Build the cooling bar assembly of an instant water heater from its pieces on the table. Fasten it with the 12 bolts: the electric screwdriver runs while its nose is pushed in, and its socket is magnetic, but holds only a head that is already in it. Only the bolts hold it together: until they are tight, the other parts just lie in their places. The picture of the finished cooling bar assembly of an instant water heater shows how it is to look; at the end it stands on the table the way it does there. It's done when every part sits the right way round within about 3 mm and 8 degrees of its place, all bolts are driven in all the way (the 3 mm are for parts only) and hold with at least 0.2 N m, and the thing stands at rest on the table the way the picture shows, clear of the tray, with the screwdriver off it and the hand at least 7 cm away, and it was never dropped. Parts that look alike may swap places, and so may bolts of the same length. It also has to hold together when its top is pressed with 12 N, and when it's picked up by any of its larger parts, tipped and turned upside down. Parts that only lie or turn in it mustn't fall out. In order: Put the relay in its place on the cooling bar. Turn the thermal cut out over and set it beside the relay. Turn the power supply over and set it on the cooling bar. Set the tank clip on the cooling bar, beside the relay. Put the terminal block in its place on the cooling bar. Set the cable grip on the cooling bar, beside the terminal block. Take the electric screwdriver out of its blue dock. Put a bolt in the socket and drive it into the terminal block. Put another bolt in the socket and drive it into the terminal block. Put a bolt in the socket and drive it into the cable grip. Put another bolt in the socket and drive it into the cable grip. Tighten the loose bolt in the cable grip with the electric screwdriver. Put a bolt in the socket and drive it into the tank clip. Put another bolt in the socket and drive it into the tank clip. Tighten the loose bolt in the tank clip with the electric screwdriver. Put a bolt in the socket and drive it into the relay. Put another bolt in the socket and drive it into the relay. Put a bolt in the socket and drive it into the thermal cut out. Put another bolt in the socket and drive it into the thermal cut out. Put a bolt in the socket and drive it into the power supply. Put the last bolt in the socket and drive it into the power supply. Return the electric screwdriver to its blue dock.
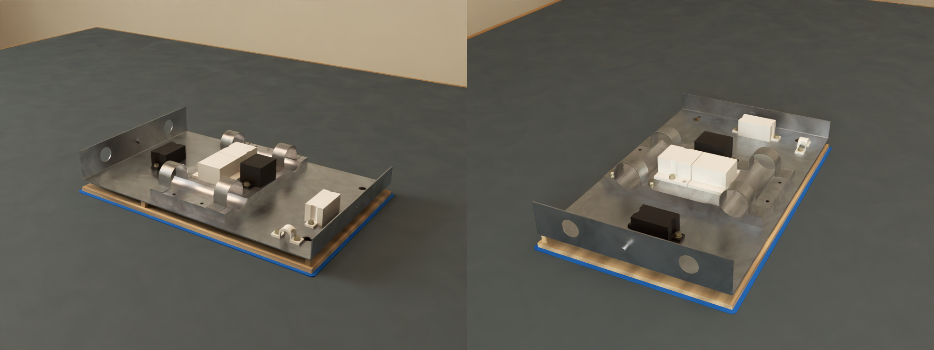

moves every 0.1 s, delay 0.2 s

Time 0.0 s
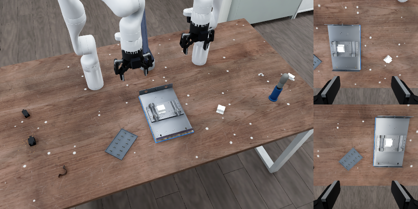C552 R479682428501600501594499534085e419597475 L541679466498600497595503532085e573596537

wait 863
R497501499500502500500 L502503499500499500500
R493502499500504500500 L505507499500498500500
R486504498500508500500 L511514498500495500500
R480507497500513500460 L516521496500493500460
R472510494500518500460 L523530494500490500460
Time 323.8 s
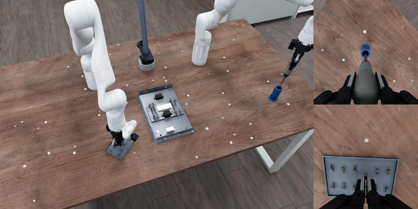C552 R463764396502600500459501409002e438618436 L668708475500600504449503414034e592612498

R502495511509487488500e461505484 L467493493500497500500
R503495513511485486500 L462493492501496500500
R503494514511484485500e450514478 L460492491501496500500
R504494516511483483500e443520475 L457492490500496500500e469490513
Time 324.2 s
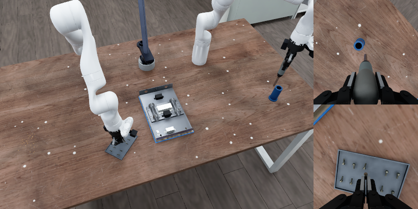C552 R464762400513599510474513404002e428619433 L657706473500600503452503413034e586609501

R503493518511483481500e435529473 L455492489500496500500
R503494519511483479500e428540472 L453493489501496500500
R503492520510482476500e428547475 L451494489501496500500
R503493521510482475500 L449495488500496501500
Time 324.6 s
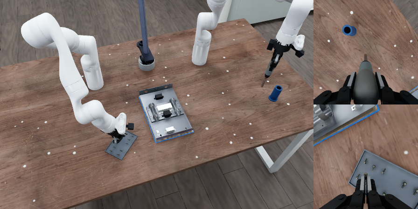C552 R466759408531590530504530405002e406626424 L639703469500600504457503410034e573605507

R503493520509483473500 L447495488500496501500
R504494521508484472500 L445495488500495501500
R504494521507486470500 L442496488500495500500
R504494522507486469500 L442496488500495500500
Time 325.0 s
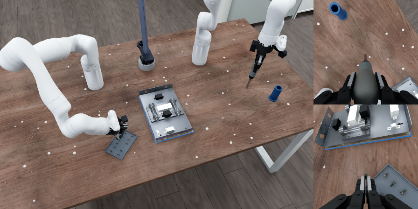C552 R467754417550570550539533414002e380645415 L617701464499600504463503407034e562601516

R503495521506488469500 L442496488501495500500
R503495520505490471500 L443498489501495501500e482500510
R502496517504493475500 L443499489500495501500
R502497514503495480500 L444500489500495501500
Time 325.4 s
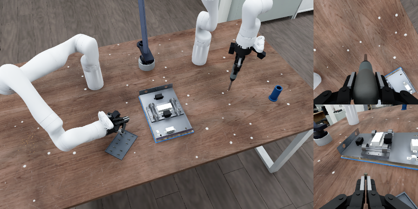C552 R468750426564541565565515426002e364671411 L592700460500600504471504404034e555599525

R502499509502497486500 L443499487500495500500
R502499505501498491500 L442498486500495500500
R501500502 L441499487500496500500e474508497
L443501489500496501500
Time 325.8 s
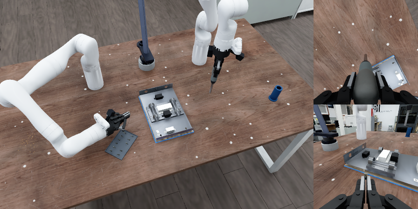C552 R468749431568521570572500431002e357691411 L568700455499600504478503402034e548600527

L443501489500495501500
L443500488500495501500
L443500488500495500500
L443502487500495500500e468516491
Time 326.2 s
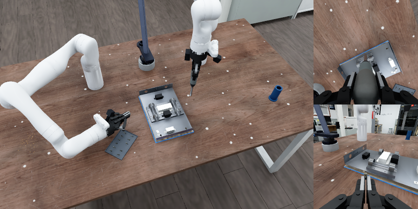C552 R468749431568520571572498431002e357694411 L540700450499600504486504401034e534605525

L442503487500495500500
L442504487500495500500
L442504487500495501500
L443505486500495501500
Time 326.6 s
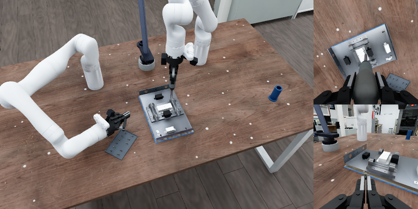C552 R468749431568520571572498431002e357694411 L519701446499600504493504400034e524610522

L444506486500495501500
L445507486500495501500e473528483
L446507487500495501500
L449507489500496501500
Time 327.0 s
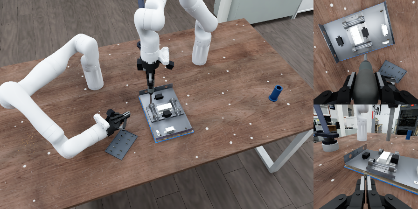C552 R468749431568520571572498431002e357694411 L494703440499600504501504400034e512620515

L458506491499496501500
L468505492499497501500
L478503493500498501500
L487503496
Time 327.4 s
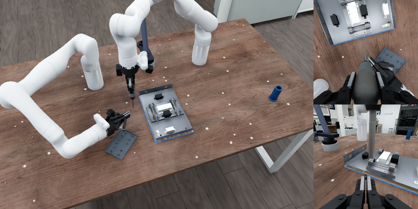C552 R468749431568520571572498431002e357694411 L474707437498600503507503400034e503632507

hold
hold
L501498499
hold
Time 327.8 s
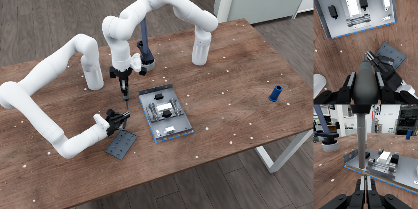C552 R468749431568520571572498431002e357694411 L469708435498600504508504400034e501637503

hold
hold
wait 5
L500499500499499500500
hold
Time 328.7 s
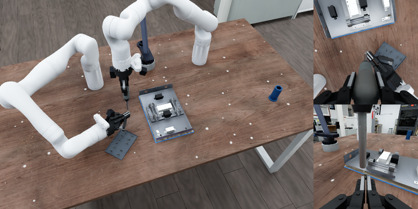C552 R468749431568520571572498431002e357694411 L469708435498600503508504400034e501637503

L499499500500500500500
hold
L500500500
hold
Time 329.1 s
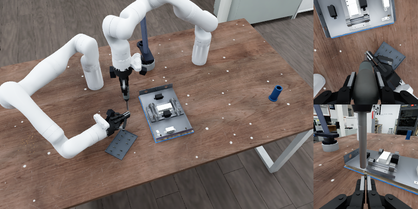C552 R468749431568520571572498431002e357694411 L469707435498600503508503400034e501637503

hold
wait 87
L501500500
L503503500
L504505500
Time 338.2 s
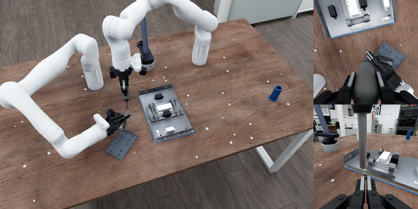C552 R468749431568520571572498431002e357694411 L469708435498600503508503400034e501637503

L502506500
L500505500
L499505500
L500504500
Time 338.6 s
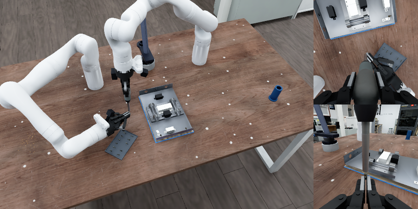C552 R468749431568520571572498431002e357694411 L470710435497600503508503400034e501637504

hold
L500500501
L499501500
R500499500 L498501499
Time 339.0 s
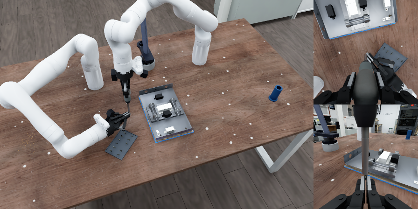C552 R468749431568520571572498431002e357694411 L470711435498600503508503400034e501637504

L500501498
L502501498
L503501499
L503501500500502499500
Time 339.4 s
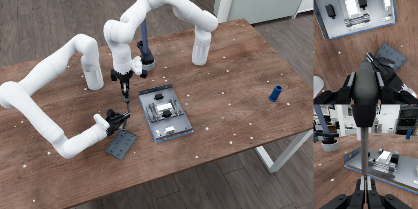C552 R468749431568520570572498431002e357694411 L470711435498600503508503400034e500637504

L501501501500507499500
L500501500500513499500
L500501500500520499500
L500501500499524500500
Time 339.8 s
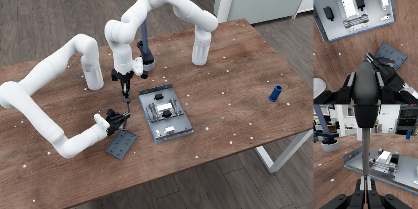C552 R468749431568520571572498431002e357693411 L471712434498600503502503400034e501637504

L500501500499526500500e500499501
L500500500500527499500
L500501500500527499500
L500500500499526500500
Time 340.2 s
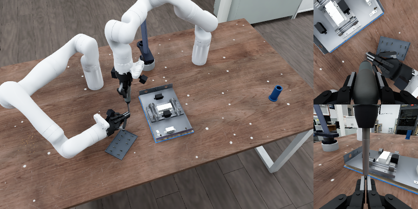C552 R468749431568521570572498431002e357693411 L471712434499600504467503406034e502636504

L501499500500526500500
L500500499500526500500
L500500500500526500500
L500500500500527500500
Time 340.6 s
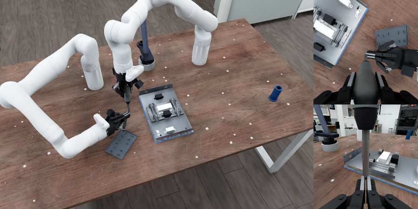C552 R468749431568520571572498431001e357694411 L471712433501600504433503426034e503635503

L500500501499527500500
L500500500500526500500
L500499500500526500500
L500500500500526500500
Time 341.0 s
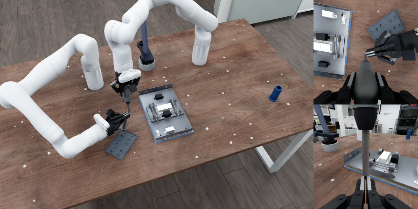C552 R468749431568520571572498431001e357694411 L471712432502600503410503457034e505634502

L500500500499526500500e501498502
L500500500500523500500
L500500500500514500500
L500500500
